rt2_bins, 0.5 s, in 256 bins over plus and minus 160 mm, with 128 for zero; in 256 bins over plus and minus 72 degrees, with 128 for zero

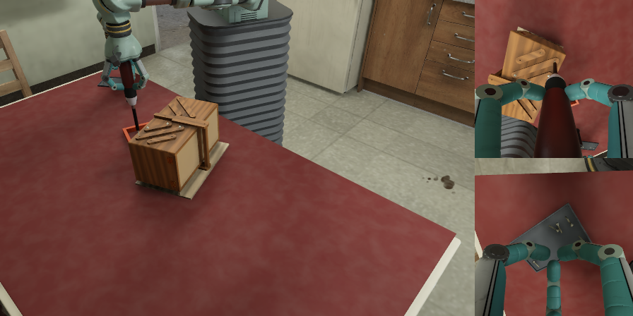R 520 -217 74, -1 -10 -99, 10 99 -10, 12, tips 0 -14 133, 12 7 133, -12 7 133. L 550 542 340, 0 1 -100, 99 17 0, 26, tips 0 23 132, 18 -9 132, -18 -9 132. Base. Camera 634 1547 835, -29 -74 -61, -93 37 -1

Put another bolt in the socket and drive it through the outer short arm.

0 128 128 128 128 128 128 234 128 128 128 128 128 128 128 128 128 128 128 124 128 128 128 234 128 128 128 128 128 128 128 128 128 128 128 128
